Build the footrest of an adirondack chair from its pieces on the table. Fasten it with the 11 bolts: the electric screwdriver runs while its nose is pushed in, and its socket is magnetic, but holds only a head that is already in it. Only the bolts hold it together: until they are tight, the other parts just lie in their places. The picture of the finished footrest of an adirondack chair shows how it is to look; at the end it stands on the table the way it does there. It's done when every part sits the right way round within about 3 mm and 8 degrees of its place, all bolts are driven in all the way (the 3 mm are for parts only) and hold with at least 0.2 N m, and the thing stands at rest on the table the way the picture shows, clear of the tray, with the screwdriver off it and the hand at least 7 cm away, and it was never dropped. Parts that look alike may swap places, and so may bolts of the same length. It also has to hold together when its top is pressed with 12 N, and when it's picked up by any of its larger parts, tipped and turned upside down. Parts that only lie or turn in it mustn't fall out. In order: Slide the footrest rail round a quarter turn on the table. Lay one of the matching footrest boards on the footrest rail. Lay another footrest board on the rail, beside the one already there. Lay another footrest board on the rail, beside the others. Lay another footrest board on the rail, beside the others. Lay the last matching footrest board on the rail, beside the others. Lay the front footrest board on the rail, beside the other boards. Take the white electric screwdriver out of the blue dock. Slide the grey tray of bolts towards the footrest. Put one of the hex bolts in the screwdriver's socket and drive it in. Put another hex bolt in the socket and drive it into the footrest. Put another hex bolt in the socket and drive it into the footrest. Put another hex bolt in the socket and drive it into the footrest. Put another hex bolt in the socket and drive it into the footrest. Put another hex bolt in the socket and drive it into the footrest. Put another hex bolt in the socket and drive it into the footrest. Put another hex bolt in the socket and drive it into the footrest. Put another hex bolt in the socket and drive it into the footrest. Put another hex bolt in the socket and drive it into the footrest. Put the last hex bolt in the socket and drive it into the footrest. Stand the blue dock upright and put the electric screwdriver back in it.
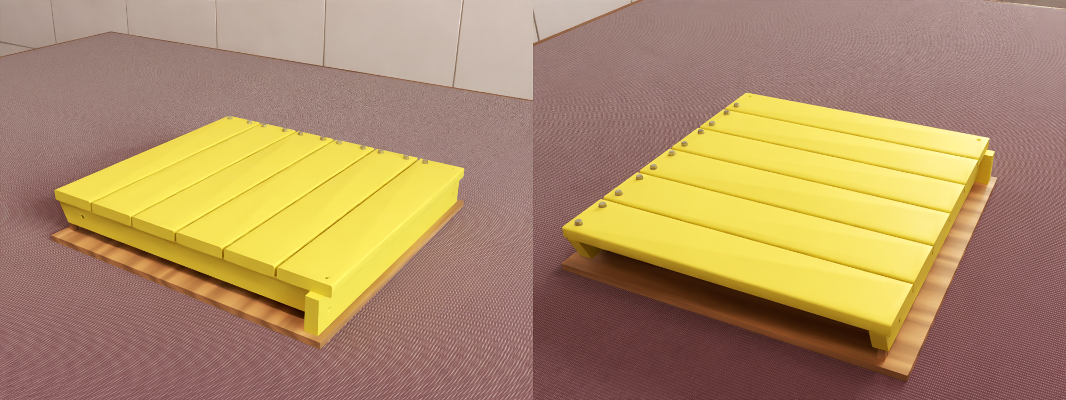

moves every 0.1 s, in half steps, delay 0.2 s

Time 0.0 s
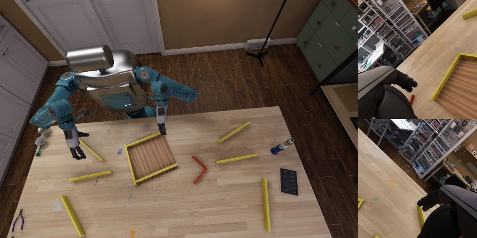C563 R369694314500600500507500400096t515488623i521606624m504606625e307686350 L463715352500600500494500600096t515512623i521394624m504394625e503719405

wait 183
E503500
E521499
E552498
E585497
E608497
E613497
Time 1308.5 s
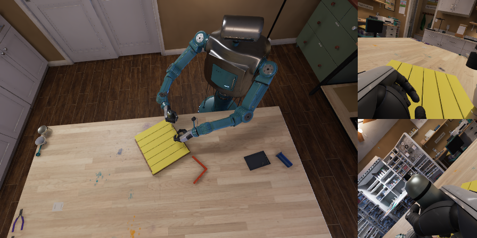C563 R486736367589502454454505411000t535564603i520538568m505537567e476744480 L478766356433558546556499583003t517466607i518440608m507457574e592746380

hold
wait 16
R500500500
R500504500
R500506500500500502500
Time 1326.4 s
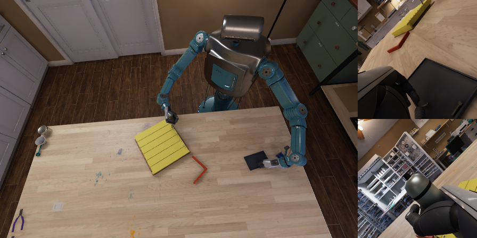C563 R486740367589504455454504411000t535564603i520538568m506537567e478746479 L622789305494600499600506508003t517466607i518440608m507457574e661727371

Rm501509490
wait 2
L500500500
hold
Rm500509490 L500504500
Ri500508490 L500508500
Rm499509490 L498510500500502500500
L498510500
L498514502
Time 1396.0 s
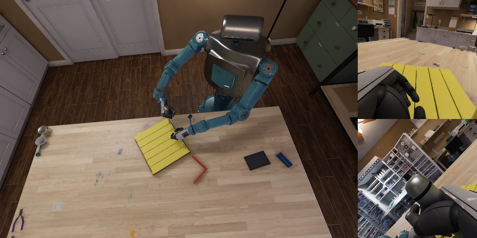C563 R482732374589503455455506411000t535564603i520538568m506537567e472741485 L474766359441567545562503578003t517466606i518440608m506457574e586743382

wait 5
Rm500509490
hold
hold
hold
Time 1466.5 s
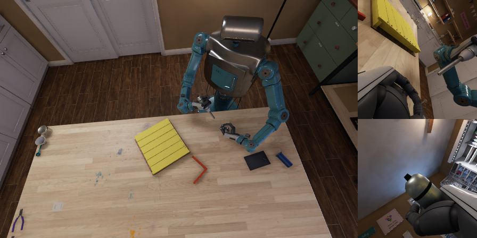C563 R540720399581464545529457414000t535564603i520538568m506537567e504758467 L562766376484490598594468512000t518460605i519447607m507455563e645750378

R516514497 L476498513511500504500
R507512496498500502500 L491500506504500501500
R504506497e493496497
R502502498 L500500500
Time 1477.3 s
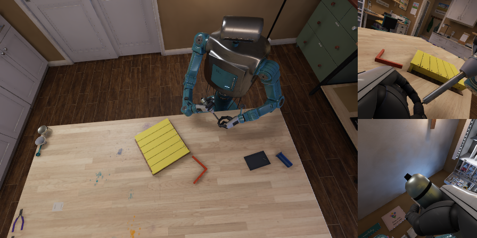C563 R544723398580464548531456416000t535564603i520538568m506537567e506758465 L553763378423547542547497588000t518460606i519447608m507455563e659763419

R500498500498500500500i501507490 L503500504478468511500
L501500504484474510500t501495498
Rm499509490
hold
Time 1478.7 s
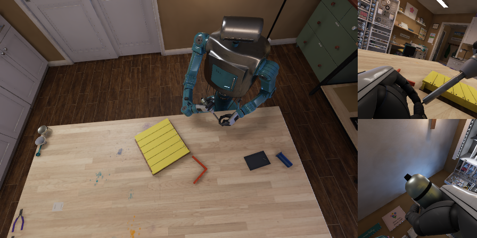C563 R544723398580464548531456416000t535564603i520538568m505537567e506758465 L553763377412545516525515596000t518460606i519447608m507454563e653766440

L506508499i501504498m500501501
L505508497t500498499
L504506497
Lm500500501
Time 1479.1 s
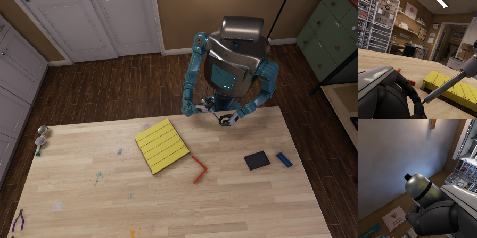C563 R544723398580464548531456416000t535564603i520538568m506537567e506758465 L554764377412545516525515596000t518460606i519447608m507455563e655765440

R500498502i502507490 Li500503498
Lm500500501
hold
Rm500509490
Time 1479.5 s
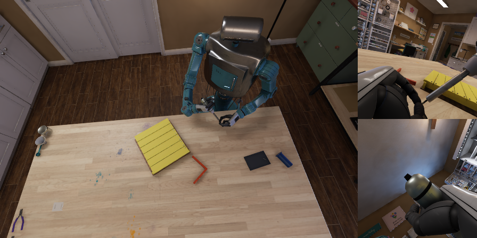C563 R544723398580464548531456416000t535564603i520538568m506537567e506758465 L554764377412545516525515596000t518460606i519447608m507455564e655765439

hold
Lm500500501
Ri501507490
hold
Rm499509490
hold
Ri500507490
hold
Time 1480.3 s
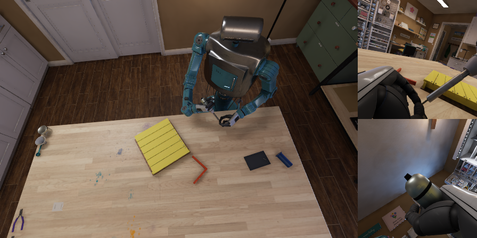C563 R544723398580464548531456416000t535564603i520538568m505537567e506758465 L554764377412545516525515596000t518460606i519447608m507456565e655765439

hold
hold
hold
Rm501509490
hold
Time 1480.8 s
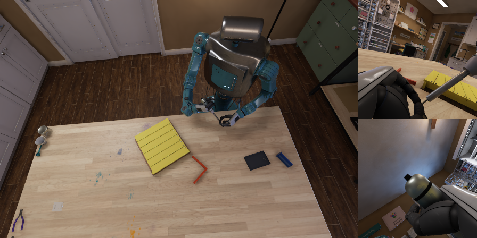C563 R544723398580464548531456416000t535564603i520538568m505537567e506758465 L554764377412545516525515596000t518460606i519447608m507456565e655765439

Ri501507490
hold
hold
hold
Ri502507490
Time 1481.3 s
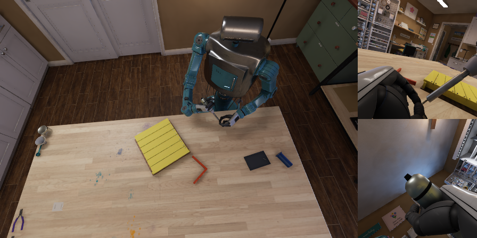C563 R544723398580464548531456416000t535564603i520538568m506537567e506758465 L554764377412545516525515596000t518460606i519447608m507456565e655765439

hold
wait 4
Ri501507490m499509490
hold
hold
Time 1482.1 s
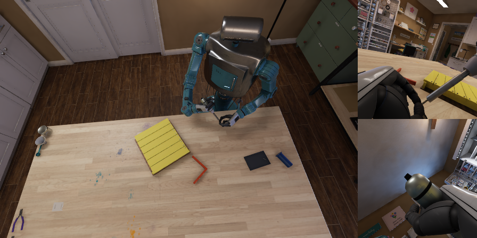C563 R544723398580464548531456416000t535564603i520538568m506537567e506758465 L554764377412545516525515596000t518460606i519447608m507456565e655765439

hold
Ri500507490
Rm500509490
hold
hold
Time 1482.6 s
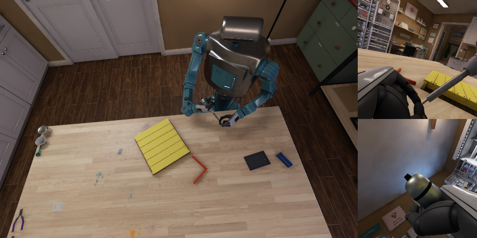C563 R544723398580464548531456416000t535564603i520538568m505537567e506758465 L554764377412545516525515596000t518460606i519447608m507456565e655765439

hold
hold
hold
Ri501507490m501509490
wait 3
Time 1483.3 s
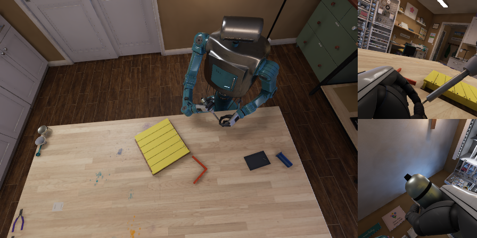C563 R544723398580464548531456416000t535564603i520538568m506537567e506758465 L554764377412545516525515596000t518460606i519447608m507456565e655765439

hold
Ri502507490
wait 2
Rm500509490
hold
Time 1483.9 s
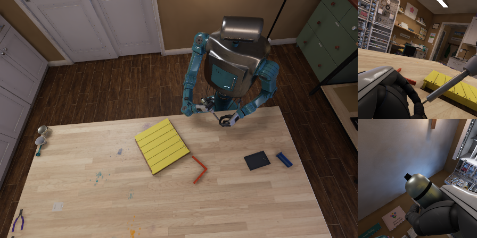C563 R544723398580464548531456416000t535564603i520538568m506537567e506758465 L554764377412545516525515596000t518460606i519447608m507456565e655765439

hold
Ri501507490
hold
Rm499509490
Ri500507490
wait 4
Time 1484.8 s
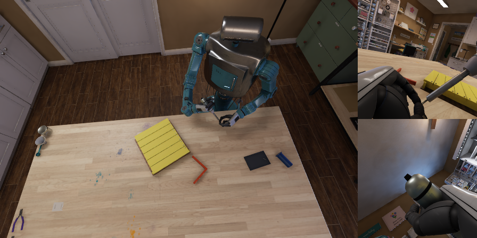C563 R544723398580464548531456416000t535564603i520538568m505537567e506758465 L554764377412545516525515596000t518460606i519447608m507456565e655765439

hold
hold
Rm501509490
Ri501507490
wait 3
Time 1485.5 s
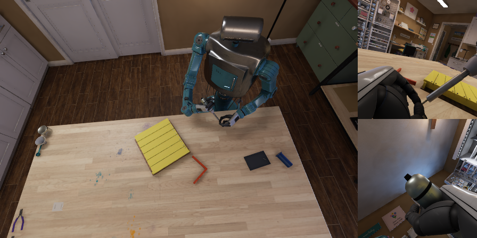C563 R544723398580464548531456416000t535564603i520538568m506537567e506758465 L554764377412545516525515596000t518460606i519447608m507456565e655765439

Ri502507490 L500502502
Lt500499499i500501499
Lt500501500i500499500
hold
Lt500502500i500498500
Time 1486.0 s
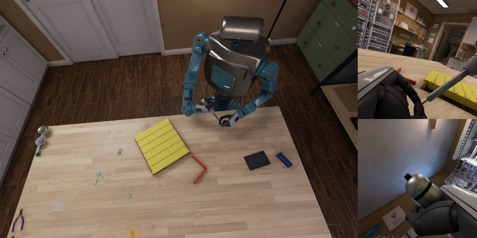C563 R544723398580464548531456416000t535564603i520538568m506537567e506758465 L554764377412545516525515596000t518460606i519447608m507456565e655765440

Lt500503500i500497500
Ri501507490 Lt500505500i499495500
Rm499509490 Li499495500m500501504
Lm500500506
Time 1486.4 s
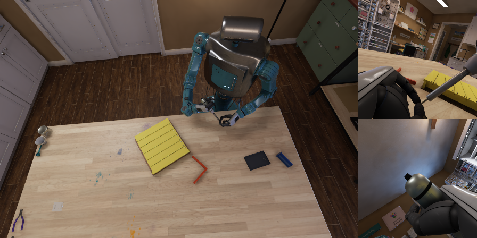C563 R544723398580464548531456416000t535564603i520538568m506537567e506758465 L554765377412545516525515596000t518463606i519444608m507455565e655765440

Ri500507490 Lm500502504
Lm500501504
R498496500 L502500498
R496492503 L504504497
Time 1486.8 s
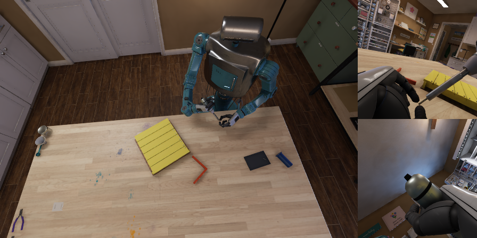C563 R544723398580464548531456416000t535564603i520538568m505537567e506758465 L554765377412545516525515596002t518466606i518440608m507457571e655765440

R491486504 L505508497m499499502
R485480507m501509490 L505510497
R477476505502504502500 L507512496
R466476503505508503500 L509512496
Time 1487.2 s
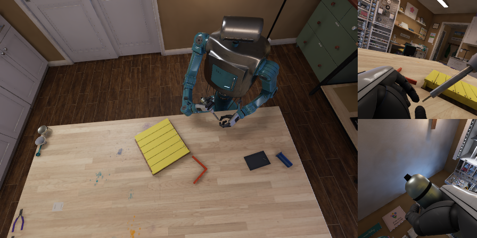C563 R542721399580464548531456416000t535564603i520538568m505537567e504758466 L555766376412545516525515596003t518466606i518440608m506457574e657764439

R455482499508514507500i501507489 L505510497
R447488493510518510500 L497508496500502500500
R438496486513524512500 L482504493500506498500
R433500481515526513500i502507490e451486531 L465500491500510498500
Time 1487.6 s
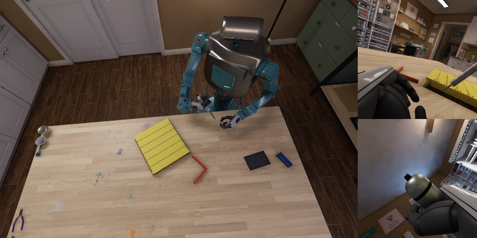C563 R535717398585465540526461412000t535564603i520538568m506537567e498757470 L556768376412545516525515596003t518466606i518440608m506457574e658764438

R428504478517528513500 L446500487502512498500
R426504479517530513500 L427500483501516496500
R428508478517530515500 L412500480501520496500
R430508480517530515500 L403498477503524495500
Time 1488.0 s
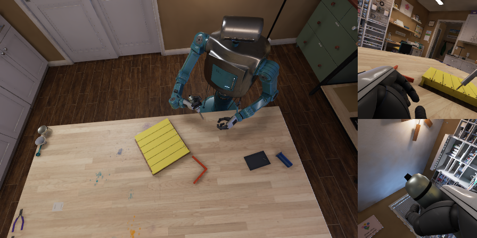C563 R521718393593469519511473404000t535564603i520538568m506537567e489755476 L547768374414546523532514594003t518466606i518440608m506457574e650768427

R430506480517530515500 L399498478503524493500
R431504482517530515500 L400496480501522494500
R430504480519530514500i501508490 L401496484501520494500
R432502479519530514500m499509490e457468527 L401496488500518492500
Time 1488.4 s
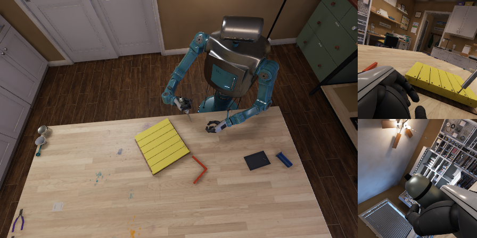C563 R506720388597478495492486401000t535564603i520538568m506537567e481751482 L527768370421549538548511587003t518466606i518440608m506457574e633769408

R432502479517530515500 L398494489498514492500
R430502480517530515500 L396494489496510491500e409470445
R437508481517528515500i501508490 L396496491494508491500e419456435
R448512484515524513500 L398496493494508491500e425444432
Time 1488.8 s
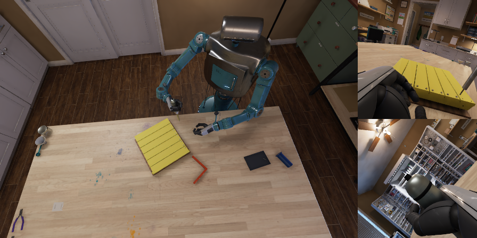C563 R491721383595489472472497404000t535564603i520538568m505537567e473745487 L506768367429553547559508580003t518466606i518440608m506457574e614765395

R461522488512518510500 L400496492494506491500e423436436
R472526492508514509500 L404494489494504491500
R483530495505510505500m501509490 L416494489494504493500
R493530497 L429494492497504495500
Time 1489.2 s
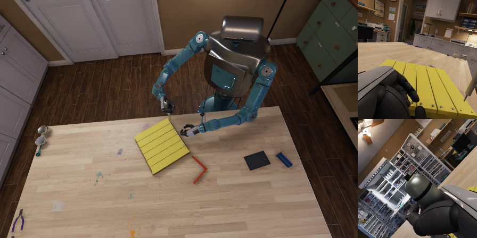C563 R481725379590499457457504410000t535564603i520538568m505537567e470742489 L485767365436560548564507577003t518466606i518440608m506457574e597752383

R500524498502502502500 L448498495497502495500
R502518498 L465498497497502496500
R500510500 L482498500
L494500499
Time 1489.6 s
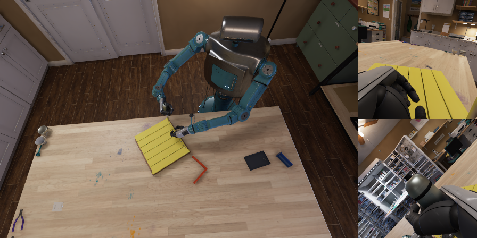C563 R479731378589501454454505411000t535564603i520538568m506537567e471743489 L472767363440564548566506575003t518466606i518440608m506457574e585744383

hold
hold
R500498500501500504500
Rm500509490
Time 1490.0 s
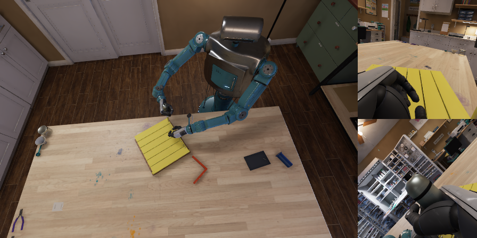C563 R479732378589501454454505411000t535564603i520538568m506537567e471744489 L470766363440564548567506574003t518466606i518440608m506457574e584744383

hold
hold
hold
hold
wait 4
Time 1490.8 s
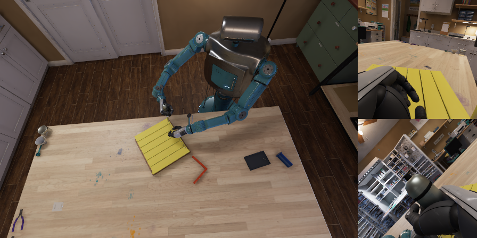C563 R479732378589502454454505411000t535564603i520538568m506537567e471743489 L470767363440564548567506574003t518466606i518440608m506457574e584744383

hold
hold
hold
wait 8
Rm499509490
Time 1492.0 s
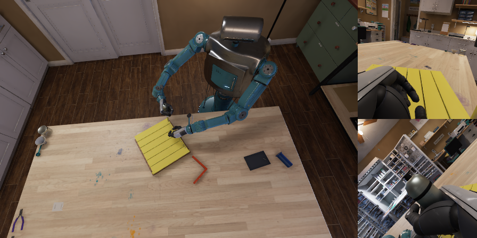C563 R479732378589502454454505411000t535564603i520538568m506537567e471743489 L470767363440564548567506574003t518466606i518440608m506457574e584744383

hold
hold
Rm500509490
hold
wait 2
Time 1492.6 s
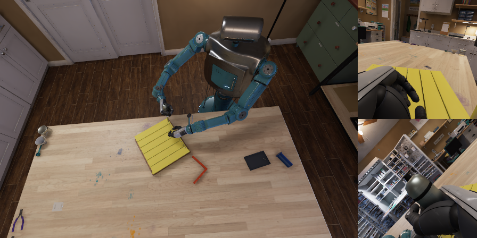C563 R479732378589502454454505411000t535564603i520538568m505537567e471743489 L470767363440564548567506574003t518466606i518440608m506457574e584744383

Rm501509490
hold
hold
hold
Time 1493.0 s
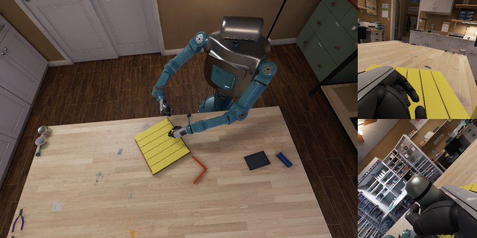C563 R479732378589502454454505411000t535564603i520538568m506537567e471743489 L470767363440564548567506574003t518466606i518440608m506457574e584744383

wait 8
Rm500509490
hold
hold
hold
hold
hold
hold
hold
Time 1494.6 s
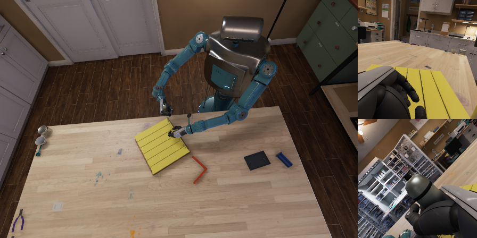C563 R479732378589502454454505411000t535564603i520538568m506537567e471743489 L470767363440564548567506574003t518466606i518440608m506457574e584744383

Ri500508490
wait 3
Ri501507490m500509490
Rt499502499
hold
Ri502507490
Rt500501499
hold
hold
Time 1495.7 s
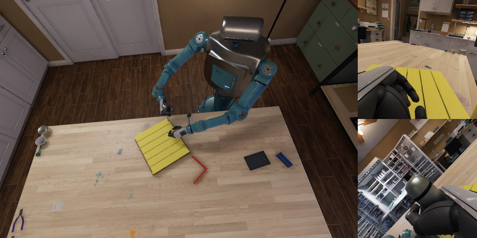C563 R479732378589502454454505411000t535564603i520538568m505537567e471743489 L470767363440564548567506574003t518466606i518440608m506457574e584744383

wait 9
Ri501508490
hold
hold
hold
hold
hold
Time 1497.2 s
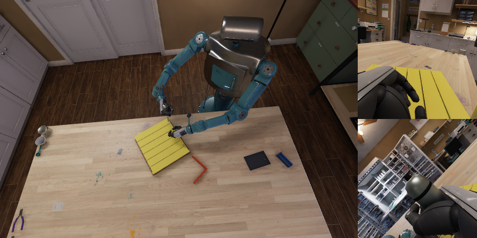C563 R479732378589502454454505411000t535564602i520538568m505537567e471743489 L470767363440564548567506574003t518466606i518440608m506457574e584744383

hold
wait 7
Ri500507490
hold
hold
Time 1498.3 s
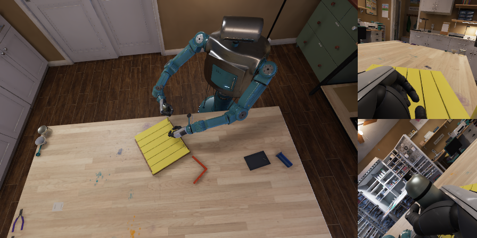C563 R479732378589502454454505411000t535564602i520538568m505537567e471743489 L470767363440564548567506574003t518466606i518440608m506457574e584744383

hold
hold
Rt499502499i501507490
hold
hold
Ri502507490
Rt500501499
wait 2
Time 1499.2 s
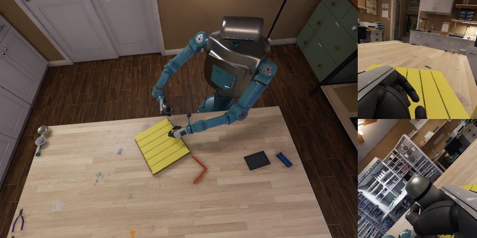C563 R479732378589502454454505411000t535564602i520538568m505537567e471743489 L470767363440564548567506574003t518466606i518440608m506457574e584744383

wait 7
Ri501508490
hold
hold
hold
R500500500
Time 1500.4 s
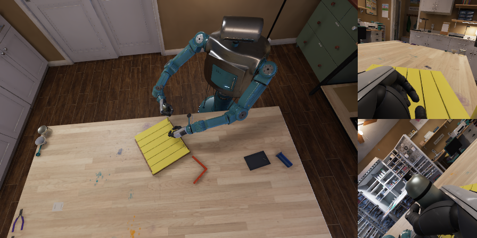C563 R479732378589502454454505411000t535564602i520538568m505537567e471743489 L470767363440564548567506574003t518466606i518440608m506457574e584744383

R500506502
R500510502
R500508500
R500504500
R498504500
